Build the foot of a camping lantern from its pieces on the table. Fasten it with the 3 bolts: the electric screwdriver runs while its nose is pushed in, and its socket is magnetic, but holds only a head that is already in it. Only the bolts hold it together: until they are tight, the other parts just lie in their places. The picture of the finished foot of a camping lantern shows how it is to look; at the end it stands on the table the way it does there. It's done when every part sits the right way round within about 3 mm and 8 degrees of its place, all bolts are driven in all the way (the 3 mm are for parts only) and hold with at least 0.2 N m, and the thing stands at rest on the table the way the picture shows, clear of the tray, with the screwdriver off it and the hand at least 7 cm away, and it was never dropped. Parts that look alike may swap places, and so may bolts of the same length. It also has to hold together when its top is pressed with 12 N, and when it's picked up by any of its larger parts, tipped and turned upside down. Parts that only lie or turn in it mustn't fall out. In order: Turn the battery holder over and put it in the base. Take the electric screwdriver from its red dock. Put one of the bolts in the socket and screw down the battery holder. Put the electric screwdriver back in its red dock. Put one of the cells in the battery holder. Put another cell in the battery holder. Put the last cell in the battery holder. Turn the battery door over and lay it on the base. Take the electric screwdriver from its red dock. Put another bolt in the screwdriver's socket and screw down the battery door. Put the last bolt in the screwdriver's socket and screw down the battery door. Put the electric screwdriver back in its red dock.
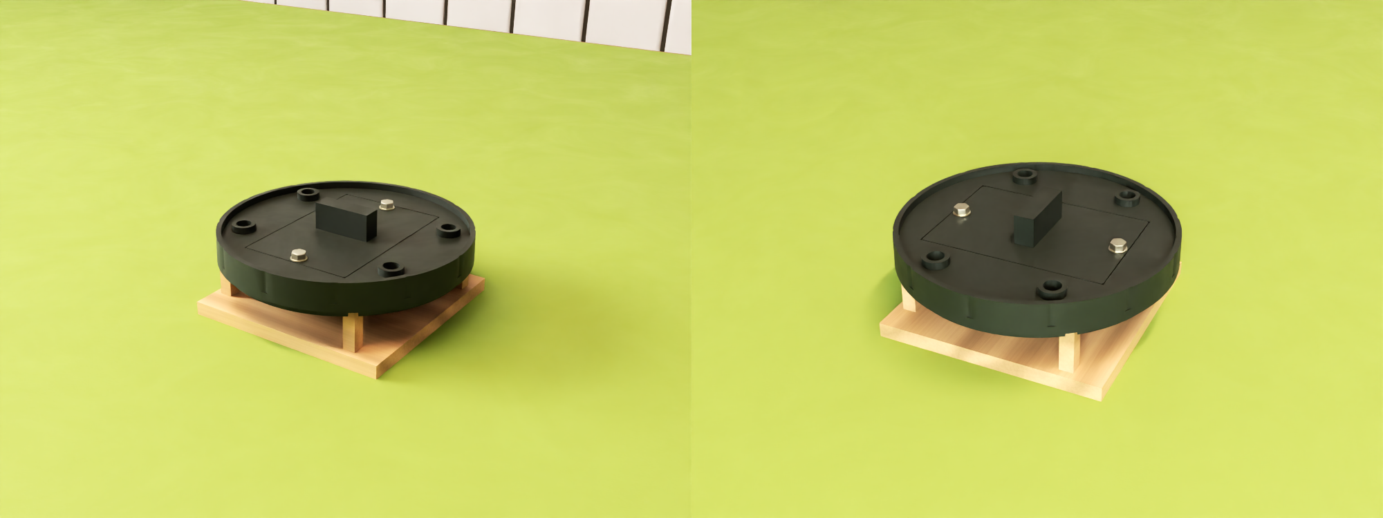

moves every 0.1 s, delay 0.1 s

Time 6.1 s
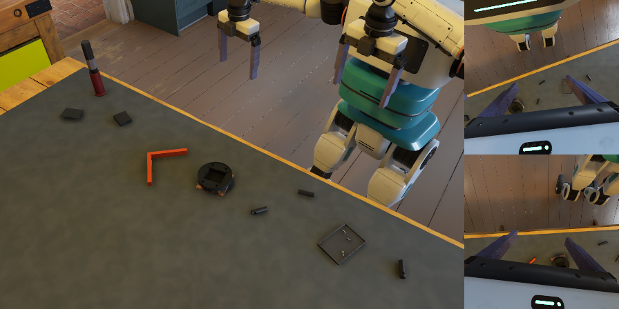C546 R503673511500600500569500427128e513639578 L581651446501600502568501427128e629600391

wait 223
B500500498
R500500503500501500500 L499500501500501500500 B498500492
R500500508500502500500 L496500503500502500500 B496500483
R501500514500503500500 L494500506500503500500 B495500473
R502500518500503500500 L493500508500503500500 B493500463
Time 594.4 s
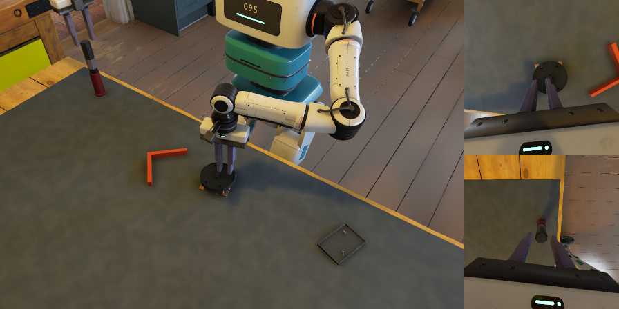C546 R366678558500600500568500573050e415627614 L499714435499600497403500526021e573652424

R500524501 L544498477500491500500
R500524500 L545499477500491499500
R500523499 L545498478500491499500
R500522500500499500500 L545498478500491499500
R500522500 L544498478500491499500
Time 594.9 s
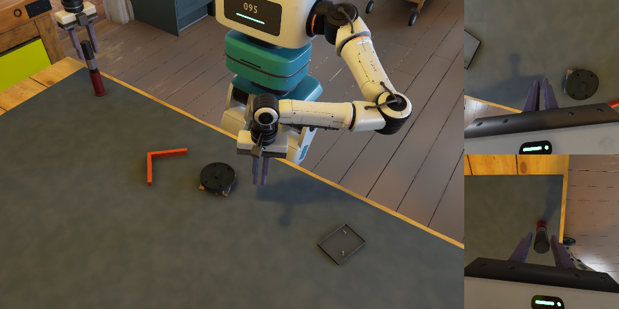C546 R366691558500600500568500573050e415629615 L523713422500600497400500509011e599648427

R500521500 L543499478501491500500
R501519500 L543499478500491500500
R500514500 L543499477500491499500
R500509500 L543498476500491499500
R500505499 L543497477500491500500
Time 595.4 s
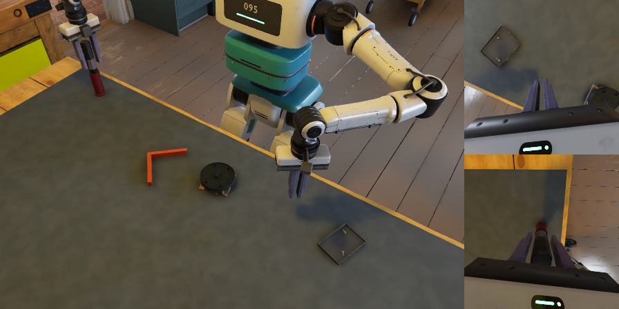C546 R366700558500600500568500573050e415629615 L547712409501600498400500491011e618641434

R500502499500500500460 L544496479500491500500
R500500500500500500460 L544497479500491500500
R500500500500500500460 L543500478500491500500
L540510480500492499500
R500500500500500500467 L535521482500493499500
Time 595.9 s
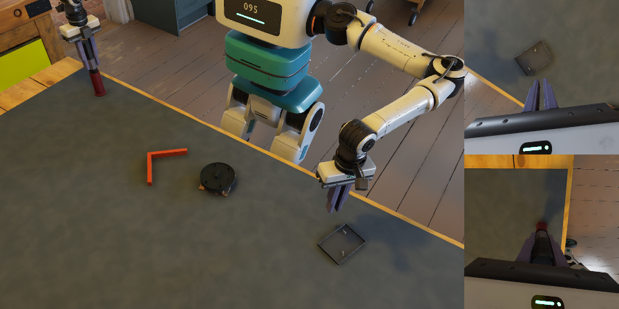C546 R366701558500600500568500573032e415629615 L571713397501600498403500475011e630634443

L525530487499495500500
L514533493499498500500
L506527497
L501517499
L500509500
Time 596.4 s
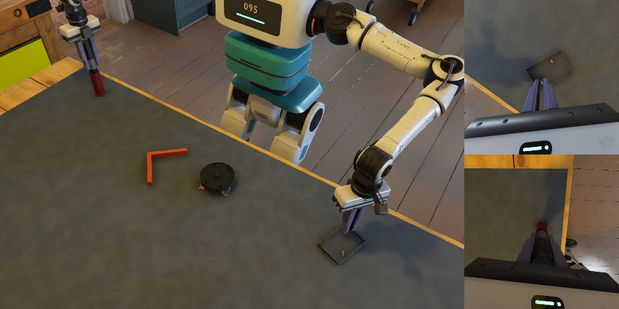C546 R366701558500600500568500573032e415629615 L578727393501600498404500470011e629635443

hold
L500500499500499500500
hold
hold
hold
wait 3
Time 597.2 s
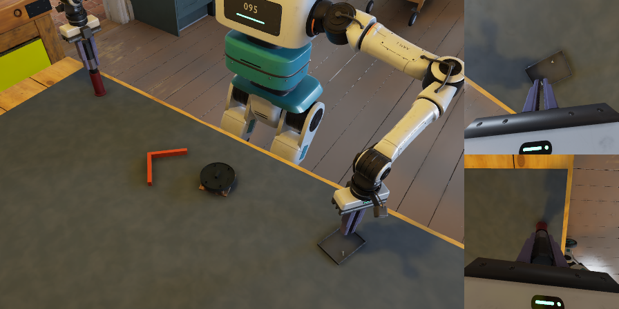C546 R366701558500600500568500573032e415629615 L578728393501600498405500470011e629636443

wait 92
L500501500
L500504501
L501508501500499500500
L500509500
L500508500
L500507500
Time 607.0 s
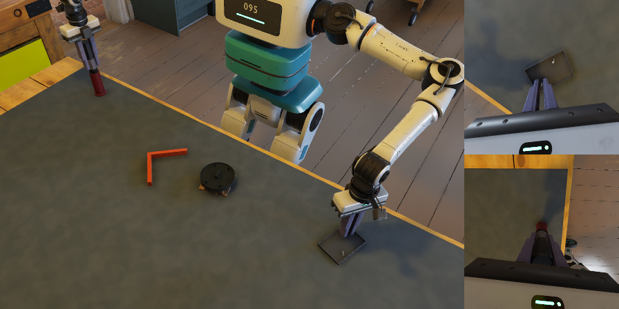C546 R366701558500600500568500573032e415629615 L579731393501600498405500469011e629637442

L500506499
hold
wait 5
L500501499
L500500499500499500496
hold
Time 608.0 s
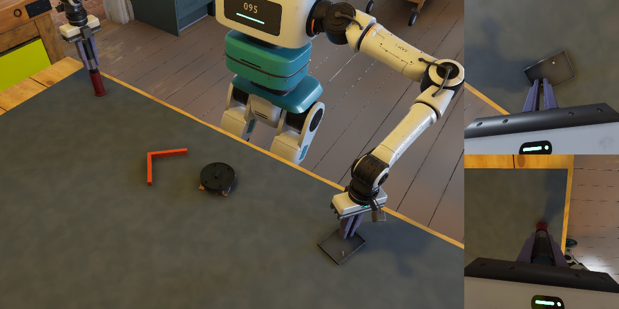C546 R366701558500600500568500573032e415629615 L579732393501600498405501468011e628637442

hold
hold
hold
hold
L501500500500500500497
hold
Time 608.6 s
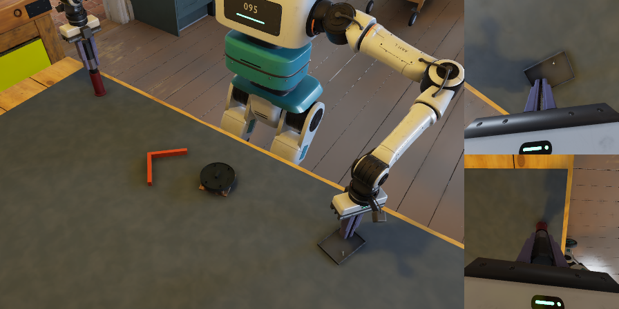C546 R366701558500600500568500573032e415629615 L579732392501600498405501468006e628637442

hold
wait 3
L500499499
L501499496
L502500493
L504501492
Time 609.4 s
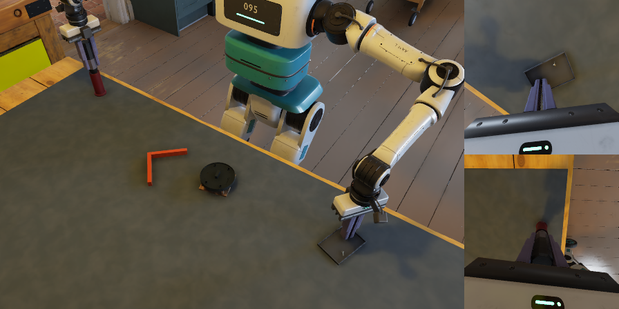C546 R366701558500600500568500573032e415629615 L579732391501600498405501468006e628638442

L504501494
L502501497
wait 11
L500501500500500500505
hold
hold
hold
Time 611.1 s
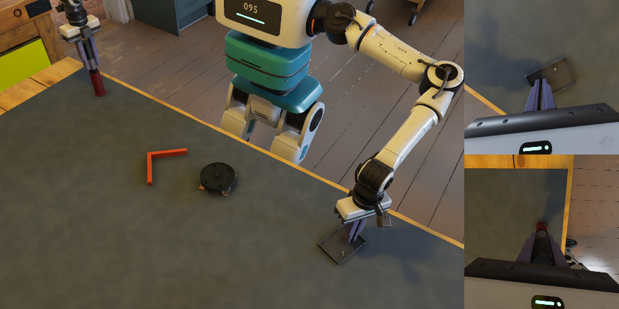C546 R366701558500600500568500573032e415629615 L580732389501600498405501468006e627638441

hold
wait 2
L500498500
L500495501
L498491504
L497489509500500500503
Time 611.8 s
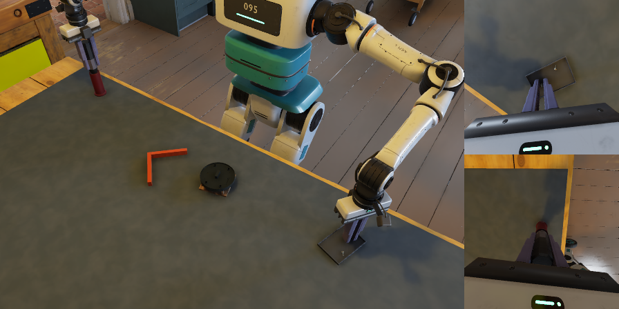C546 R366701558500600500568500573032e415629615 L580732389501600498405501468011e628638441

L497491509
L497495507
L498498504
L500499502500500500494
hold
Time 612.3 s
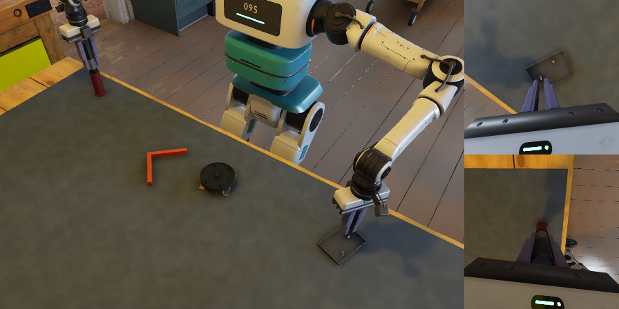C546 R366701558500600500568500573032e415629615 L579728393501600498405501468014e630635443

hold
hold
hold
hold
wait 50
L500503500
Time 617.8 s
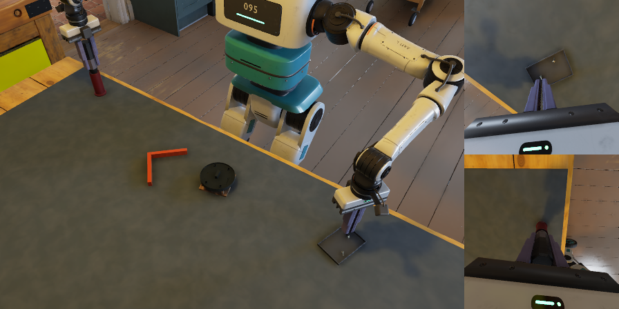C546 R366701558500600500568500573032e415629615 L579728393501600498405501468006e630635443

L500507501
L500509502
L501508501500499500500
L501507500
L500507500
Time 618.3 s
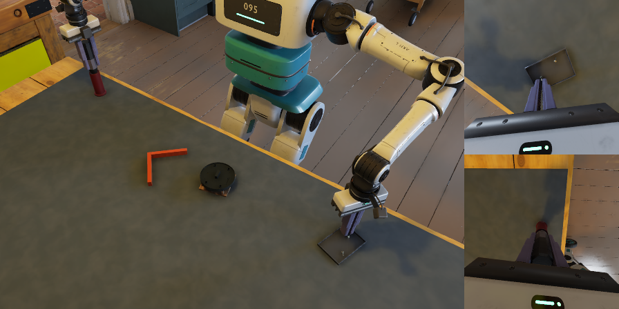C546 R366701558500600500568500573032e415629615 L579732394501600498406501467006e629636443

L500505500
hold
hold
hold
hold
L500502500500500500494
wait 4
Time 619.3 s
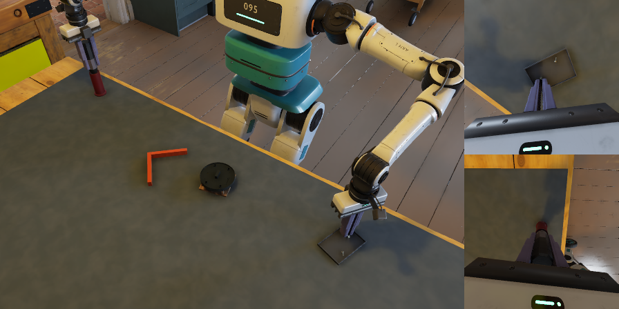C546 R366701558500600500568500573032e415629615 L579732394501600498406501467002e629637443

hold
hold
hold
hold
hold
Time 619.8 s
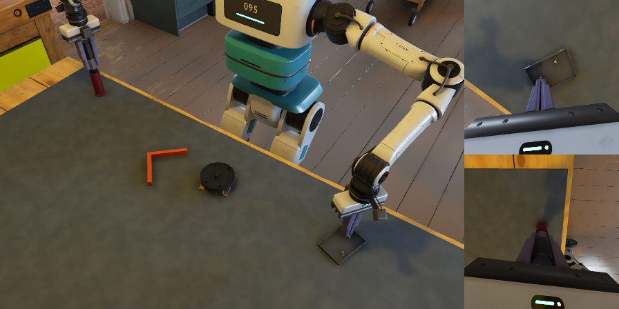C546 R366701558500600500568500573032e415629615 L579732394501600498406501467002e629637443

hold
hold
hold
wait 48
R501499500
R501494500 L500499500
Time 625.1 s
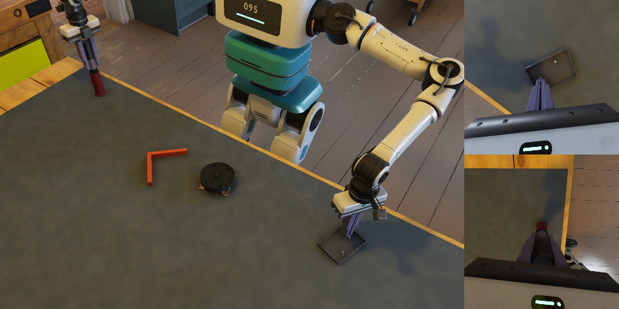C546 R366701558500600500568500573032e415629615 L579732394501600498406501467002e629637443

R501487501 L499495501
R501472500 L500487501500501500500
R500458499 L500480501
R500452500 L495479504501504502500
R500450500 L489481508502508505500
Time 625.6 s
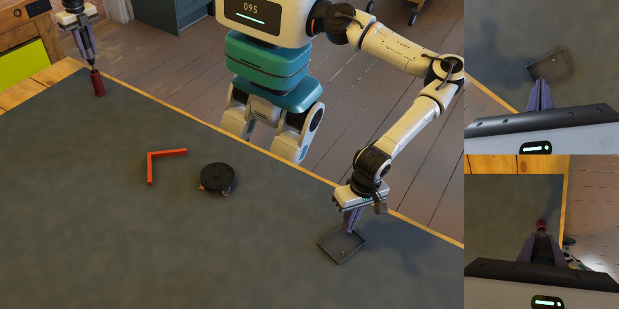C546 R367684558500600500568500573032e415628615 L578725395500600498405500470002e631634444

R504451497500499500500 L482484515502513509500
R510454492500496500500 L475489521502519512500
R522470483500490500500 L471493524501522514500
R534488474500485500500 L470494525500523515500
R542496471500483500500 L470495525499523516500
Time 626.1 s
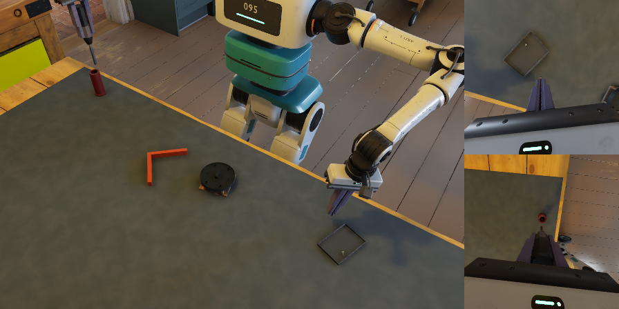C546 R374666553500600500560500580032e413626612 L566719405481598503402481501002e634631447

R544497471500483499500 L469497524498523516500
R544497470500483499500e495493490 L470498523497523517500
R543497469500482499500 L471499523495522517500e503499504
R543497469499482499500e493490483 L471497523494521518500
R543499469500482499500 L470495525493521518500
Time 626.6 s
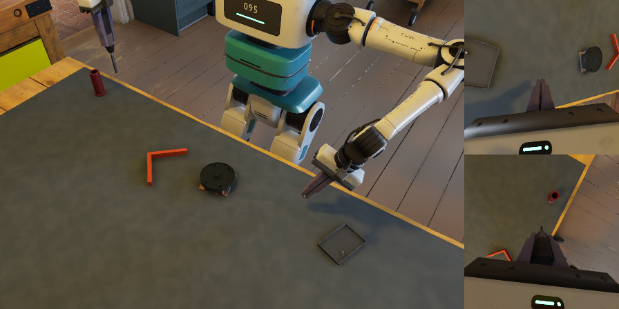C546 R400665534500600500527500596032e410623605 L548717420452587513425452546002e636628450

R542498469499482500500 L471493524491520518500
R542500471499482499500 L472495524490519519500
R542499472499483499500 L471494524489519519500
R542499473500483500500e494486468 L471495525489518519500
R540498473500482500500 L471495524488517519500
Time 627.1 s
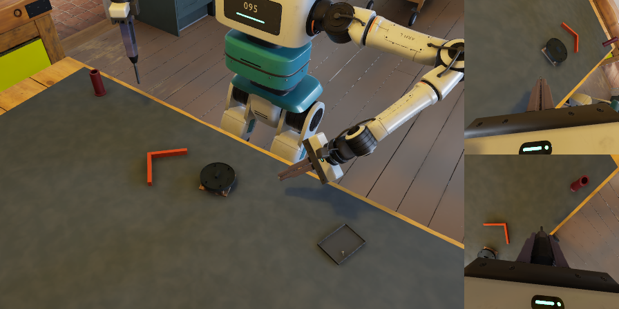C546 R423664518500600500493500600032e405616589 L532714434430569520467445577002e636629449

R538497472500482499500 L471494523486516520500
R538498471499483499500 L470493524485515520500
R540500470499483499500 L470493524485513520500
R542499470500482500500 L471493524484512520500
R542498469500482500500e509486451 L473493524483511520500e490515491
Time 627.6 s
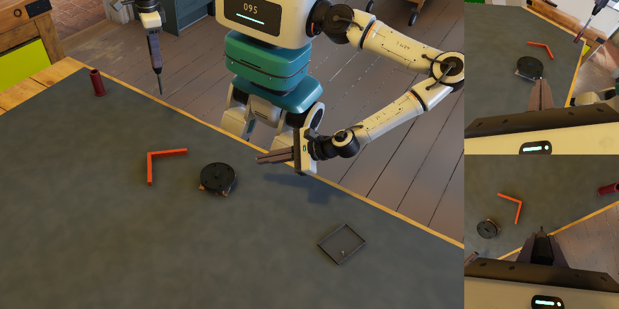C546 R445664501500600500459500591032e405610564 L515710447414545525509464593002e632636446

R543499470499483500500 L475492522484510519500
R544499471499483499500 L476492519484508518500
R543499470499482499500 L481495518487506515500
R542499469499482500500 L486496514490504512500
R542498472499483500500 L490497509493502509500
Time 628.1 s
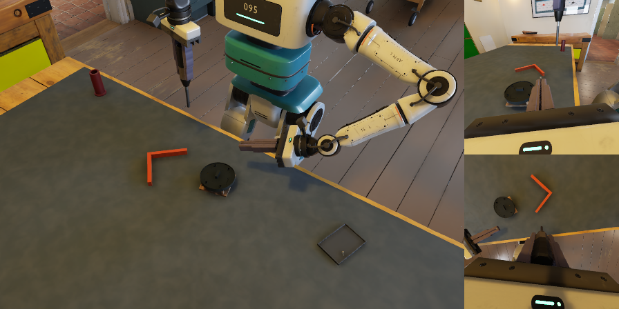C546 R469664484500600500431500572032e415605537 L504707458407524529528495596002e627646443

R542496474499483500500 L494498505495501505500
R542495473499483500500 L497498503497501502500
R542496471499483500500 L499499501
R542497470500482500500
R541499472500483500500
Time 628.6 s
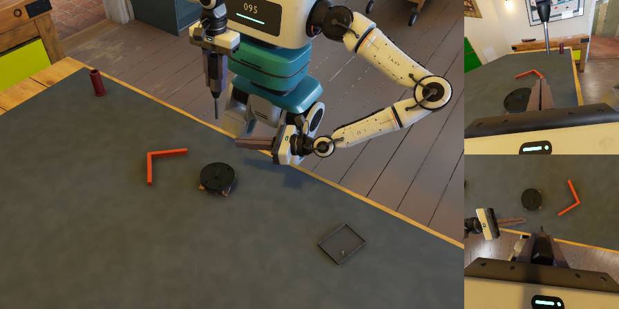C546 R492663469499600500411499545032e433604515 L502707459406521529529501596002e627649443

R533503477499486499500
R524508482498490499500
R513512489499494500500
R504512495
R500507499
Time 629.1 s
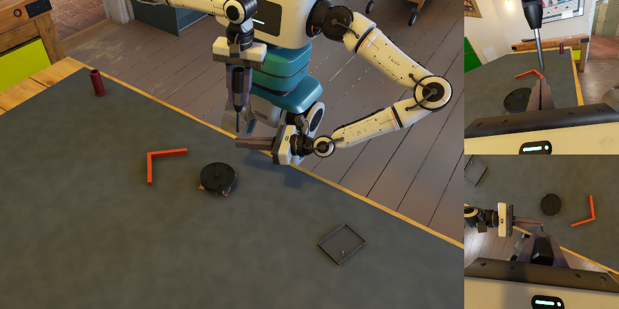C546 R504668460499600500404499529032e444607506 L502707459406521529529500596002e627648443

hold
hold
hold
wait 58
R499500499
R498502497
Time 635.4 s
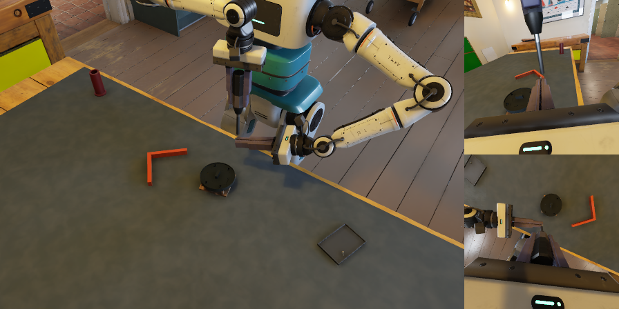C546 R504668460499600499404499530032e444607506 L502707459406521529529500596002e627648443

R498503497
R498504497
R498503498
hold
hold
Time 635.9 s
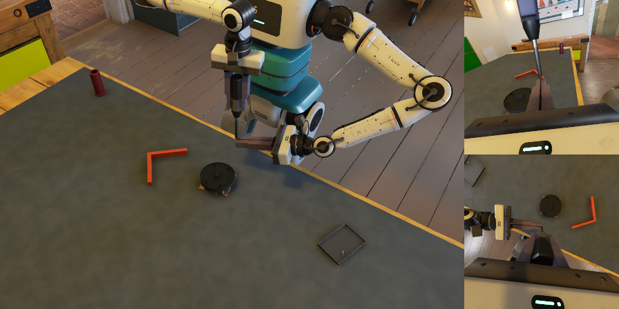C546 R503670459499600499404499530032e444608506 L502707459406521529529500596002e627648443

hold
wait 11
R500499500500500501500
R500500500
R500501500
R501501501
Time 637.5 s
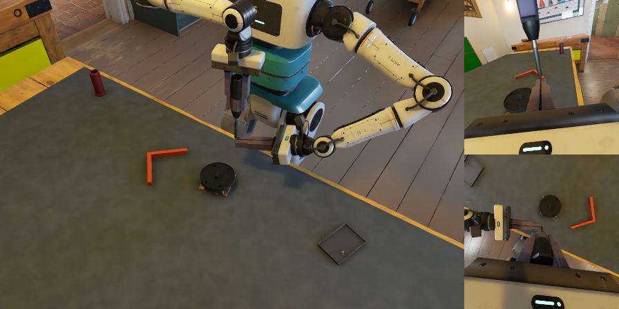C546 R503671459498600499405498530032e444608506 L502707459406521529529500596002e627648443

R501501501
R501500500
hold
R501499501
R501499502
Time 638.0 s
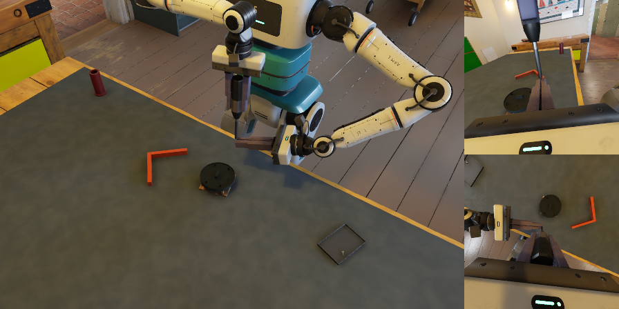C546 R503671459498600499405498530032e444608506 L502707459406521529529500596002e627648443

R500498502
R499498501
hold
R499499499
R499499498 L500499500
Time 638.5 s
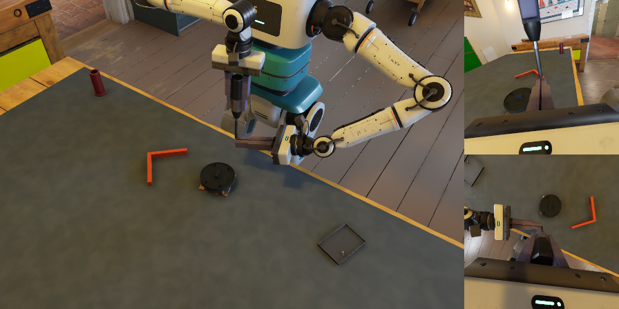C546 R503671459498600499404499530032e444608506 L502707459406521529529500596002e627648443

hold
R502499500
R502499501
R502499502
hold
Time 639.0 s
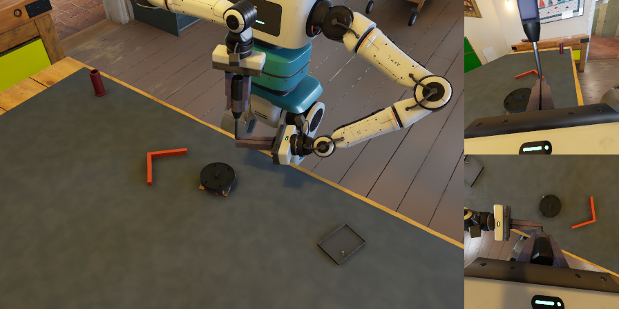C546 R503671459498600499405498530032e444608506 L502706459406521529529500596002e627648443

R499500502
R499500501501490499500
R499499501501474500500
R500499500501464500500
R500499500501462500500
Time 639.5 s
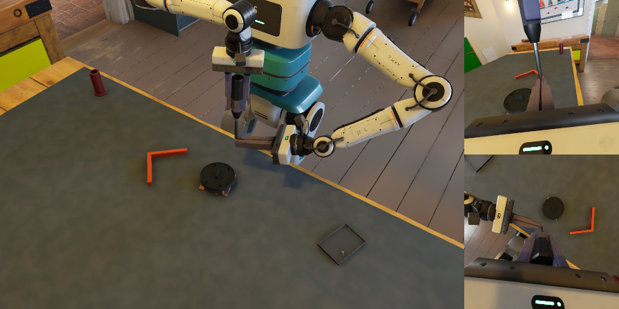C546 R503672460498600498400498496032e443610506 L502706459406521529530501596001e627648443

R500499500501462500500
R500500500501463500500
R500500500501464500500
R500499500500464500500
R500499501500483500500
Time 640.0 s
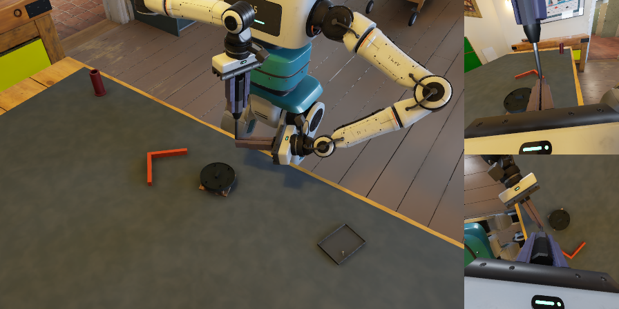C546 R503672460499600498427498432032e443613505 L502707459406521529529500596001e627648443

R500499501500512500500
R500500500501516500500
R500500500501500500500
R500500501500494500500
R500499501500499500500
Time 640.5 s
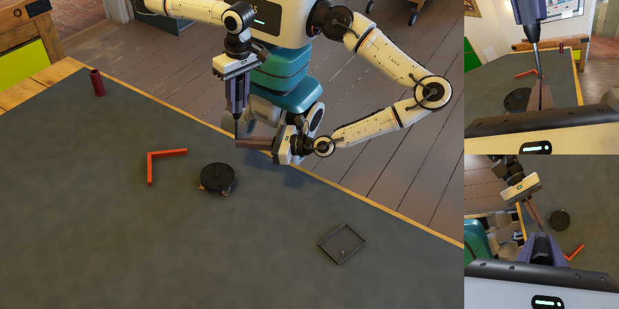C546 R503672460499600499422499437032e443613505 L502707459407521529529500596002e627648443

R500499501501503500500
hold
hold
hold
hold
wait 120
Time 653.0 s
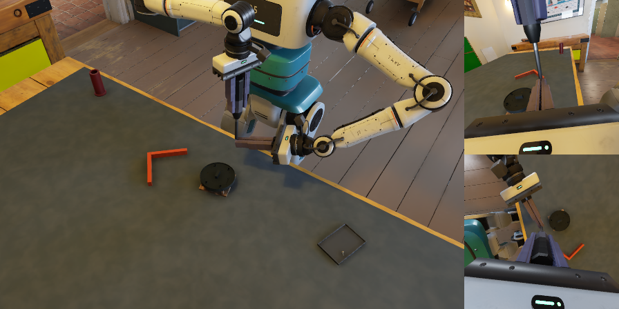C546 R503672460499600499421499439032e443613505 L502707459407521529530500596002e627648443

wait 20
L500500500500500501515
hold
hold
hold
hold
hold
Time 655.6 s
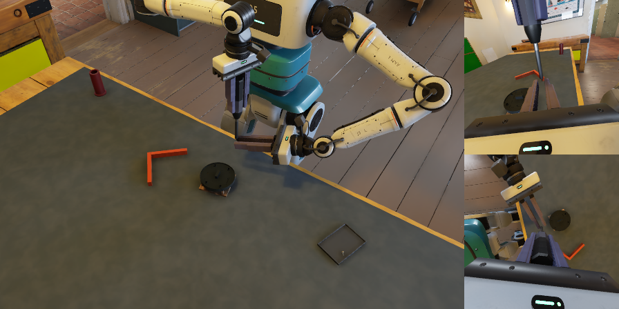C546 R503672460499600499421499439032e443613505 L502706459406520529530501596017e627649443

R500499499499500500500 L503500499500500499540
L508500497500500499540
R500497500 L512500494500501499540
R500495500 L512501491499502498540
R500494497 L508502488498504496540
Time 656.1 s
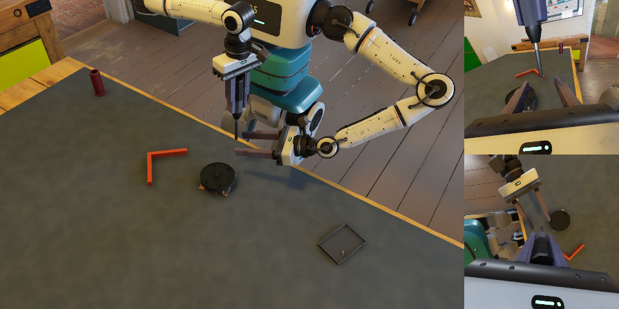C546 R503672460499600499421499439032e443613505 L505706458407521529530500595077e628646444

R498496491 L499504485497506494531
R496500484 L492506482496508492500
R493506476 L488506481495508492500
R492511471 L487507481495508491500
R491513468 L487508481496508491500
